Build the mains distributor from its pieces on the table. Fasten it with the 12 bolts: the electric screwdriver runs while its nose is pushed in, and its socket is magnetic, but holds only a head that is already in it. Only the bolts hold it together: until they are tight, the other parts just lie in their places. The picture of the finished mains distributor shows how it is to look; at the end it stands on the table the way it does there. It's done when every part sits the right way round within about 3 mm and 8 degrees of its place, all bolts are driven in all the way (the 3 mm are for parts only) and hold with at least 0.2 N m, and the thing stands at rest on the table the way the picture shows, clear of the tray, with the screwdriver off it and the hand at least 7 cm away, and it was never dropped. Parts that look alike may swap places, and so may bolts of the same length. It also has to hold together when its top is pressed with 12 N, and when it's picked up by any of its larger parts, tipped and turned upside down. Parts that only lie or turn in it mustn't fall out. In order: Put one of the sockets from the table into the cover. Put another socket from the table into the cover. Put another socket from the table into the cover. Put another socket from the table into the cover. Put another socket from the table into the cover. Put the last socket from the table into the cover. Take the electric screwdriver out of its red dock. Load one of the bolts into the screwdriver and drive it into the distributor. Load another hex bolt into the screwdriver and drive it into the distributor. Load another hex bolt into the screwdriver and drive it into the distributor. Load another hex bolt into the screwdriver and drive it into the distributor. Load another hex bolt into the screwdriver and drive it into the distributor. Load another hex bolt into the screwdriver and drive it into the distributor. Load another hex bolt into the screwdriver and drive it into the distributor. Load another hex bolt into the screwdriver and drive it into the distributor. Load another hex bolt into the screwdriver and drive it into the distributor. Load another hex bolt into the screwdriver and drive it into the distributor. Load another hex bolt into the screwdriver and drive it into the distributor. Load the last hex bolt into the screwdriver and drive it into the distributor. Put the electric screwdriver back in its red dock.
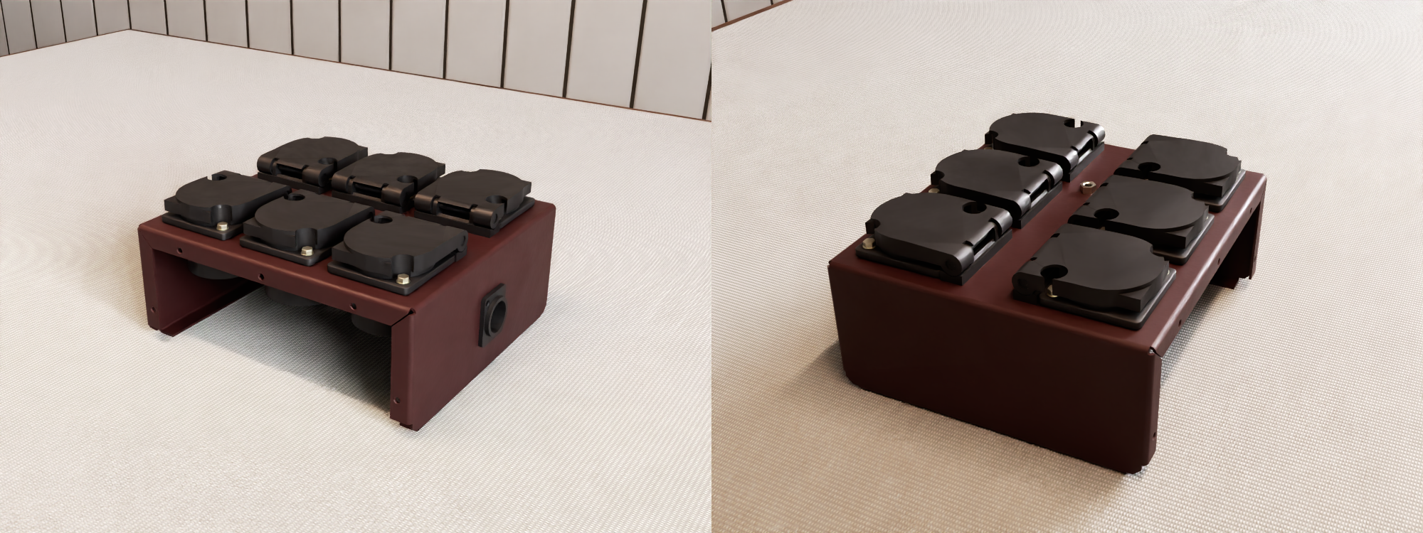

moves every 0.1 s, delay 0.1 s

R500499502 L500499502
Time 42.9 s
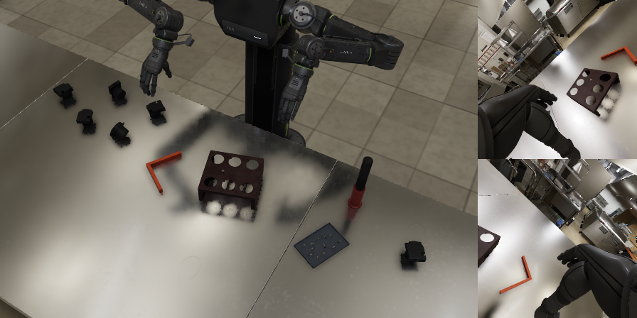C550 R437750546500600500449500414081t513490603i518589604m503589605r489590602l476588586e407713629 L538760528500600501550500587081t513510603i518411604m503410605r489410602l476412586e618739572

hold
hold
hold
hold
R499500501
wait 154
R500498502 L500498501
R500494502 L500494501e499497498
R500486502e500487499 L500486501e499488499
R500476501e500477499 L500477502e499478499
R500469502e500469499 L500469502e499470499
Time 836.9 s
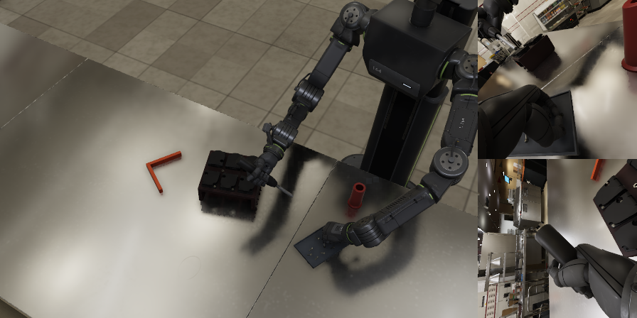C550 R512774465494476403425565488000t530554586i516530560m505529559r493525556l482524554e562790576 L574830452506599511585501447000t515466590i516455592m506463562r492466556l482467550e648761470

Rr498512487 Lt500498498i500503498m500500499r500500498l500500499
Ri502507487 Lt501497498m500500497l500500498
Li501504498r500500497
Lt501496498m500500497l501500498
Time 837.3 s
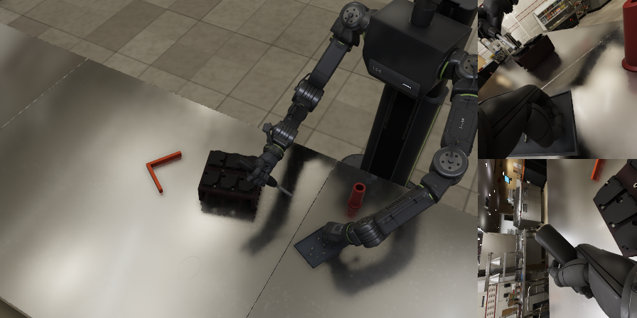C550 R512774465494476403425565488000t529554586i516530560m505529559r492525556l482524554e562790576 L574830452506599511585501447000t515466590i516455591m506463561r492466554l482467549e648761470

Rt499502499 Lt501495498i501505498m500500497r500500498l501500498
Rt500501499 Li501505497r500500498
Rr499512487 L501499502t500497499i500503498m500500497r500500498l500500498
L501498502r500500498
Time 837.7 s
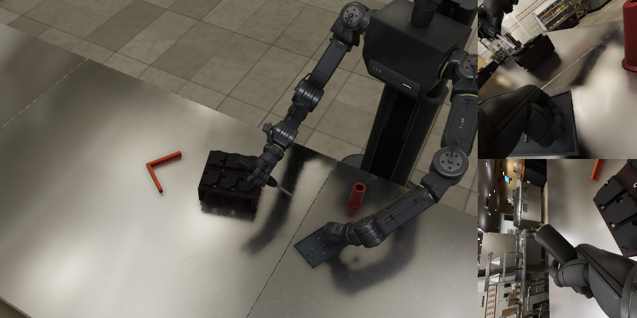C550 R512774465494476403425565488000t530553586i517530559m505529559r492525556l482524554e562790576 L574830452506599511585501447000t515466590i516455591m506463557r492466552l483467547e648761470

L501497502r500499498l500499498
L501495501t501498499
L501493501i501503499e497494499
L501492501
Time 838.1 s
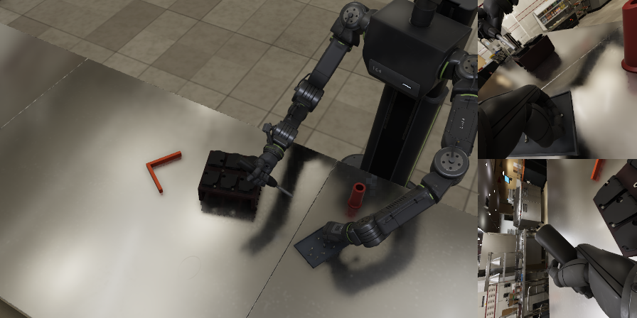C550 R512774465494476403425565488000t530553586i517530559m505529559r493525556l482524554e562790576 L574829452506599511585501447000t515466590i516455591m506463555r492466549l482466545e648760469

Ri501508488 Lt500498499i500502499m500500501l500500501
Lr500500501
hold
hold
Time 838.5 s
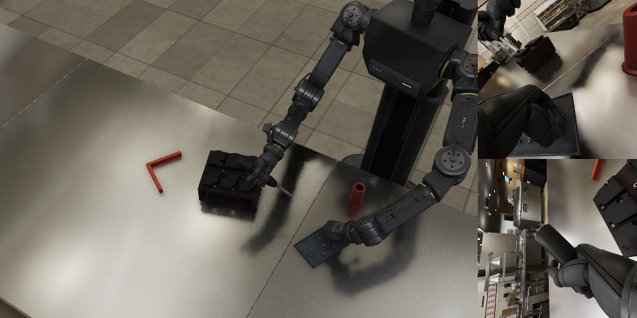C550 R512774465494476403425565488000t530553586i517530559m505529559r493525556l482524554e562789576 L574828452506599511585501447000t515466590i516456591m506463556r492465549l482466545e649759469

Lm500500501
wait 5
Ri500508488 Lt500499499
hold
hold
Rt498502499 Ll500500501
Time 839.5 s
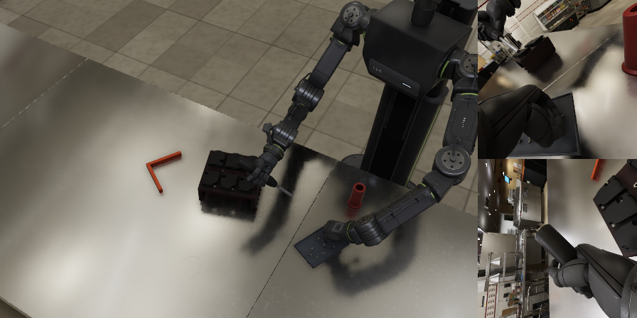C550 R512774465494476403425565488000t530553586i516530559m505529559r493525556l482524554e562789576 L574828452506599511585501447000t515467590i516456591m506463557r492465550l482466545e649759469

Rt498503499
Ri501508488 Lt500498500r500500501
hold
Rt499504498
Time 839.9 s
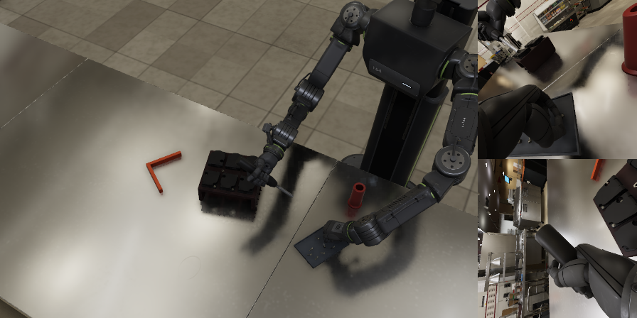C550 R512774465494476403425565488000t529553587i516530560m505529559r493525556l482524554e562789576 L574828452506599511585501447000t515466590i516456591m506463557r492465551l482466546e649759469

hold
hold
hold
Rt498504497
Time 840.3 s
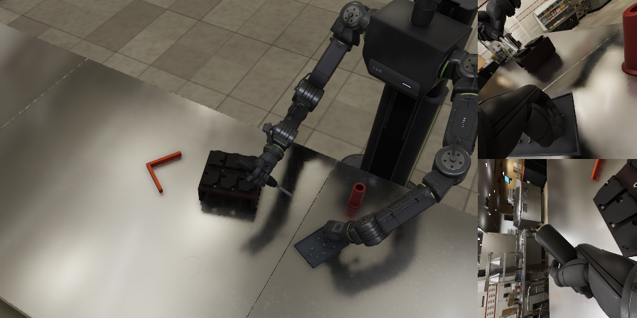C550 R512774465494476403425565488000t529554586i516530560m505529559r493525556l482524554e562789576 L574828452506599511585501447000t515466590i516456592m506463557r492465551l482466546e649759469

Ri502507487
hold
hold
Rt499502499
Rt500501500
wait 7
Ri501508488
hold
hold
hold
hold
L500498502
L500492503500499500500
L499486504500497500500
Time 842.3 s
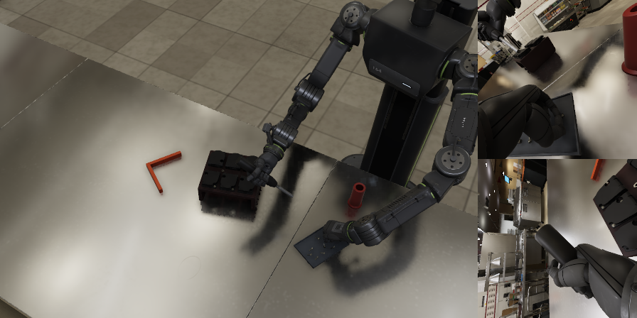C550 R512774465494476403425565488000t530553587i517530559m505529559r493525556l482524554e562789576 L574828452506599511585501447000t515466590i516456592m506463557r492465551l482466546e649759469

L498484505501491500500
L496488507503485501500
Rl499510484 L494492508505480501500
L493495509506478501500
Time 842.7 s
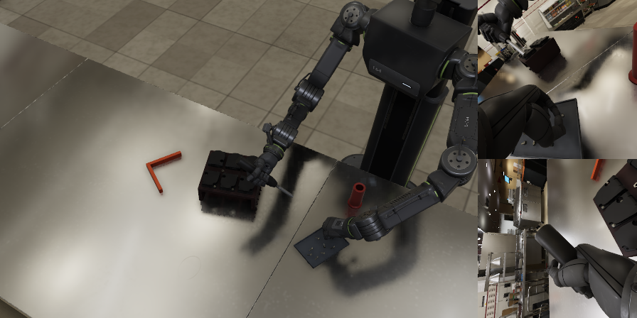C550 R512774465494476403425565488000t530553587i517530559m505529559r493525556l482524554e562789576 L573824453505599513589501454000t515466590i516456592m506463557r492465551l482466546e652756467

L493495509506477501500
L493495509505476501500
L493495509505476501500e510491495
Ri500508488 L493495509505475501500
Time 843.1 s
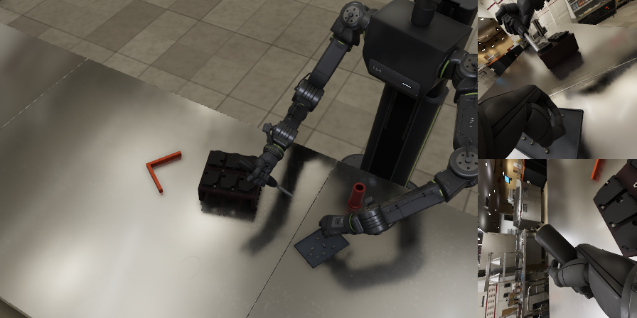C550 R512774465495476403425565488000t530553587i517530559m505529559r493525556l482524554e562789576 L570822456500598520598504479000t515466590i516456592m506463557r492465551l482466546e658756465

L493495510506476501500
L493495510507476502500
L493495510507476502500
Rt498503498 L493495510508476502500
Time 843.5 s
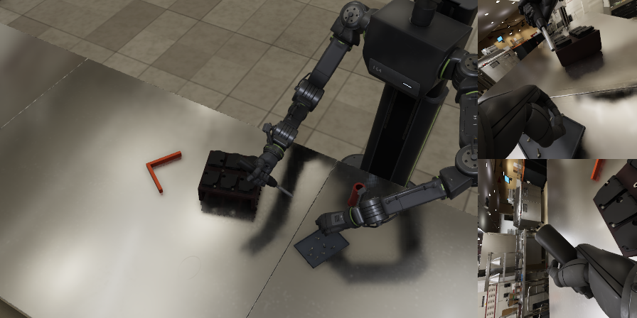C550 R512774465494476403425565488000t530553587i516530560m505529559r493525556l482524554e562789576 L568821459493597525600505507000t515466590i516456592m506463557r492465551l482466546e660751463

L493495509509477503500e492476497
Ri501508487 L494495509509477503500e488475498
Rt499504498 L494496508510478503500e491482499
Rm501509488 L494496510511478503500
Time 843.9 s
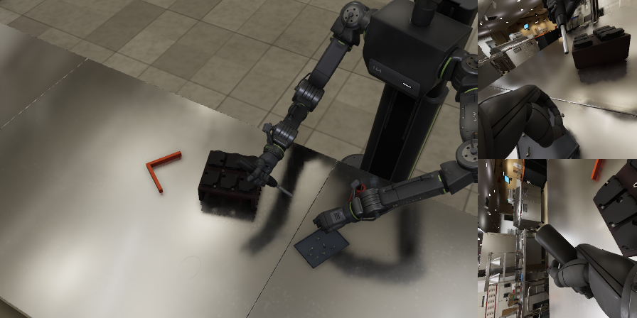C550 R512774465494476403425565488000t529553586i516530559m505529559r493525556l482524554e562789576 L565820461483594531594506534000t515466590i516456592m506463557r492465551l482466546e659744462

Rl500511484 L494496510512478504500
Rt498504497i502508488 L494496510512478505500
L495497508513478506500
L496497507513479506500
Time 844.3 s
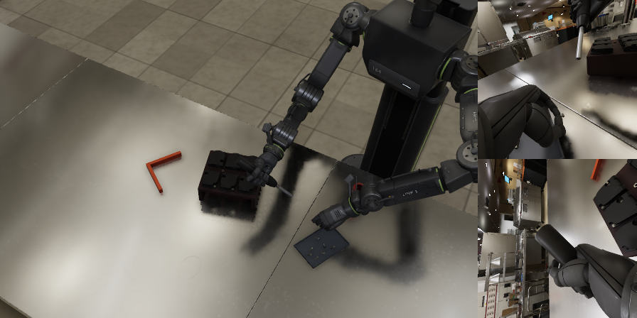C550 R512774465494476403425565488000t529554586i516530559m505528559r493525556l482524554e562790576 L562819465471588537582503557000t515466590i516456592m506463557r492465551l482466546e661747462

Rt499502499m499509489 L496498506514480507500
Rt500501500 L496498506514480507500
L496498506514480508500
L496499507514481508500
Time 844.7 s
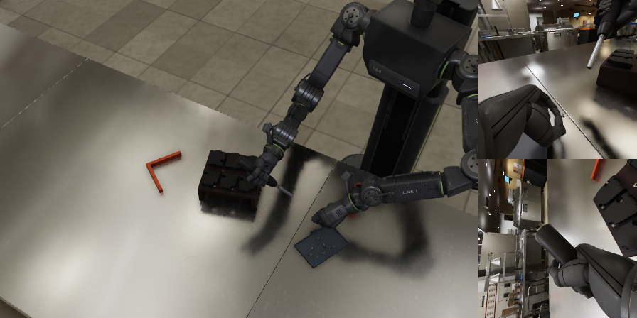C550 R512774465495476403425565488000t530554586i517530560m505529559r493525556l483524554e562790576 L560818467456579542567498574000t515466590i516456592m506463557r492465551l482466546e666758464

Rl499510485 L497499507514481508500
L497499507514481508500
Ri501507487 L496498507513482508500
L496498507512483508500
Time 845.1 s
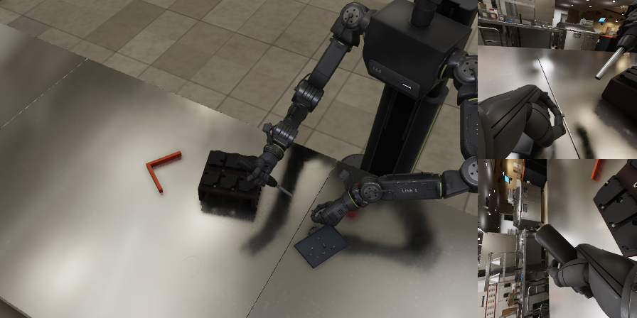C550 R512774465495476403425565488000t530553586i517530560m505529559r493525556l482524554e562790576 L558817469440568543549489586000t515466590i516456592m506463557r492465551l482466546e669767468

L497498505510486506500
L498498504508490505500
L499498503505494503500
hold
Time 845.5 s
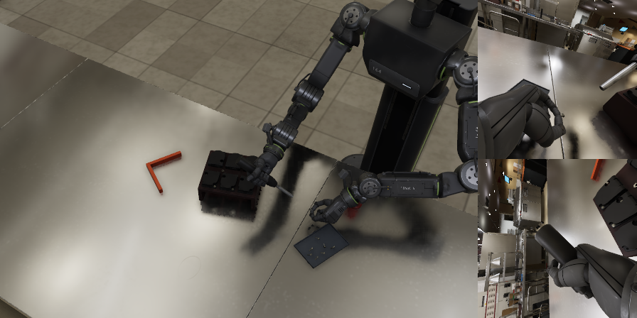C550 R512774465494476403425565488000t530553586i517530559m505528559r493525556l482524554e562790576 L556817470429558540535481592000t515466590i516456591m506463557r492465551l482466546e670775472

hold
hold
Rl499510485
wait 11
Ri500508488
hold
hold
hold
Rt498503498
hold
Ri501508488
hold
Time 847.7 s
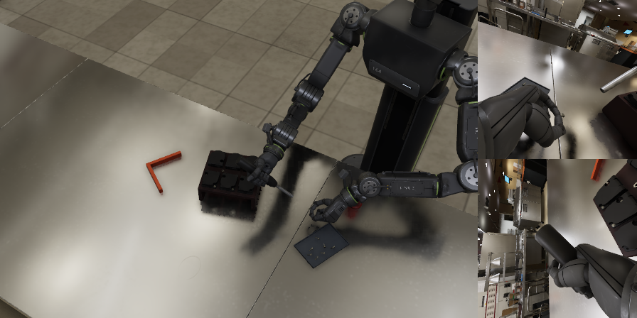C550 R512774465494476403425565488000t529554586i517530560m505529559r493525556l482524554e562790576 L556816470427556539533479592000t515466590i516456592m506463557r492465551l482466546e671776472

Rt499503498
Rt499504498
hold
Ri502507487
Rt498504498m501509489
hold
Rt499502499
Rt499501499m500509489
hold
Rt499502499
hold
hold
Rm499509489
hold
hold
hold
Ri501508488
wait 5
R500499501502501500500 L496496502500499501500
R500499501503502499500 L489490503
R499500501505504499500 L482483504501498502500e483496500
R499500501507506499500m500509489 L477477505501498503500
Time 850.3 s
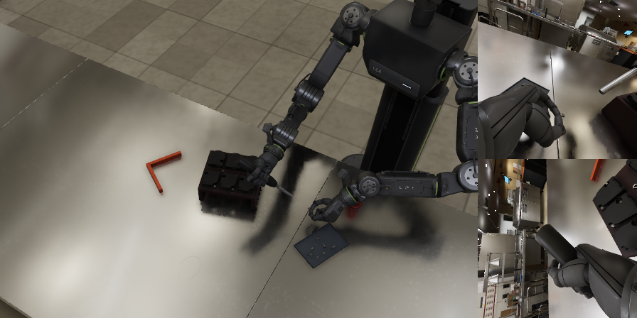C550 R512774465494477403425565490000t530553587i517530559m504529559r493525556l482524554e562790576 L555816470426556539533479592000t515466590i516456592m506463557r492465551l482466546e670776473

R499500501508506499500 L477477505
R499500501507505499500 L479480505
L486487504
R500499501502502499500 L492492503
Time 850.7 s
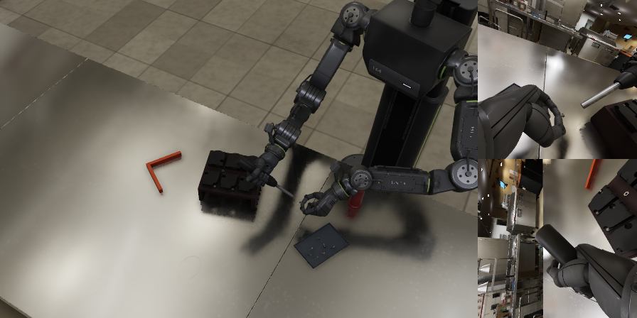C550 R511775465488485402425567499000t530553587i517530559m505529559r493525556l482524554e563789573 L547809472424553538532479593000t515466590i516456591m506463557r492465551l482466546e663775473

L497496502
L499497502
hold
hold
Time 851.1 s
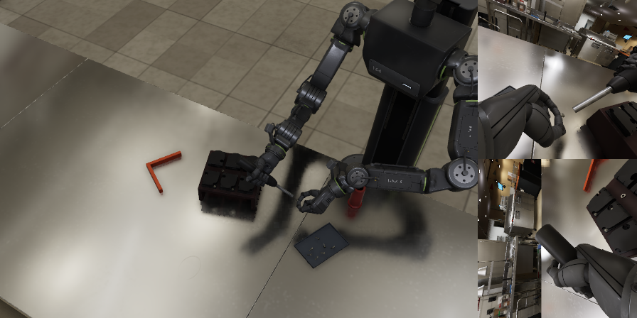C550 R511775465486486402426567501000t530553587i517530559m505529559r493525556l482524554e564789573 L545807472424553538532479593000t515466590i516456591m506463557r492465551l482466546e661774473

L500499501
hold
Ri500508488l499510484 Li501503499
Lt501499500
hold
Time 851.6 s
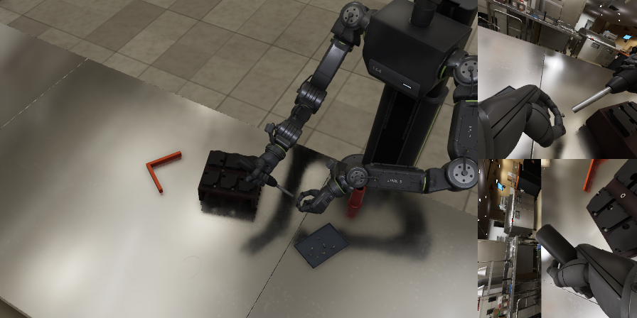C550 R511775465486486402426567501000t530553587i516530559m505529559r493525556l482524554e564789572 L545807472424553538532479593000t515466590i516456592m506463557r492465551l482466546e661774473

hold
Lt500498499i500502498
Rt499503498i501508487 Li500503498
hold
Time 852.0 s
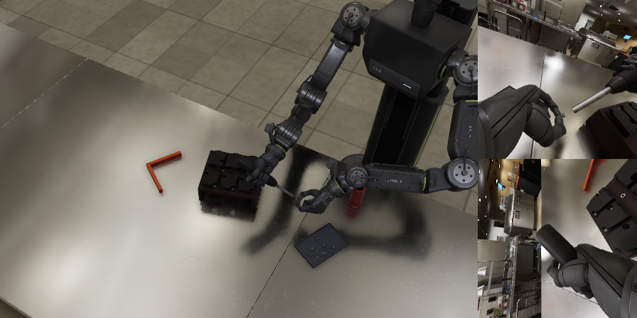C550 R511775465486486402426567501000t530553586i516530560m505529559r493525556l482524554e564789573 L545807472424553538532479593000t515466590i516456592m506463557r492465551l482466546e661774473

hold
Rt499504498
hold
Rt498504498i502508487
Rl500511484
hold
Rt499502499
Rt499501499
hold
Rt499502499
hold
hold
Rl499510485
hold
hold
hold
Ri501508488
hold
hold
hold
Rm501509489
hold
hold
Rm500509489
hold
hold
Rl499510485
Rm499509489
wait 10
Rm500509489
hold
hold
hold
hold
hold
hold
hold
hold
Ri500508487
hold
hold
hold
Ri501508487
Rt499503498
L500498502499500501500
Rt499504498 L499496502498501502500
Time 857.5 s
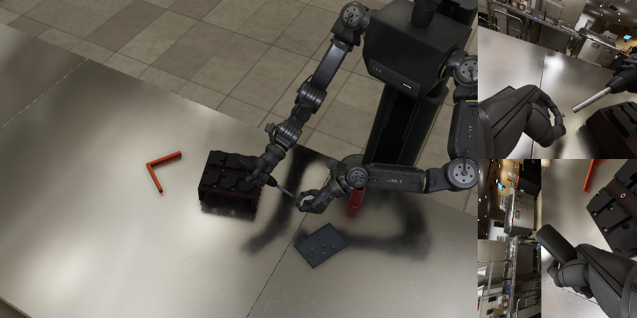C550 R511775465486486402426567501000t530553586i516530559m505529559r493525556l482524554e564789573 L545807472424553538532479593000t515466590i516456592m506463557r492465551l482466546e661774473

L497494503497501502500
L496493503
Rt498504498 L496493503498501501500
Ri502507487 L497495502
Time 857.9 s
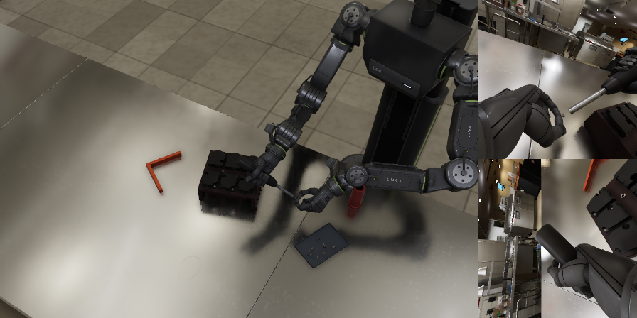C550 R511775465486486402426567501000t530554586i516530559m505529559r493525556l482524554e564789573 L544805473424553537533482593000t515466590i516456592m506463557r492465551l482466546e660774473

Rt498504497 L499496501
L499497501
Rt499502499
Rt500501500
